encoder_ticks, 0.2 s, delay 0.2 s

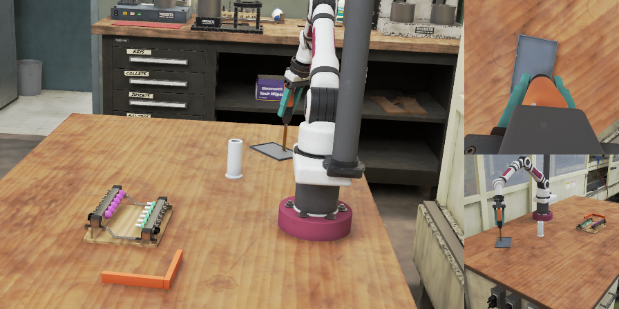R joints 89 46 75 2 55 -68, 60 -546 131, 21 -23 -95, -72 -69 0, 32. Camera 150 1472 652, 3 -95 -31, -100 -5 5
3062,2567,2901,2070,2673,1278,32

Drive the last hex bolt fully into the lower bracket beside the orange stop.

3116,2569,2899,2084,2770,958,0
